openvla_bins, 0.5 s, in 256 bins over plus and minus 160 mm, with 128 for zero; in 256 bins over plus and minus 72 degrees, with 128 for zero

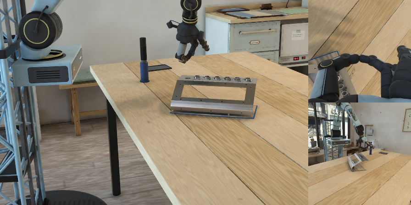R 139 -184 1919, -1 77 63, 57 -51 64, 0, tips 0 -13 157, 30 110 168, 0 8 160, -30 116 165. Camera 579, -3 -95 -31

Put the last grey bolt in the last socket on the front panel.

152 154 49 129 137 131 0 128 128 128 128 128 128 128 128 128 128 128 128
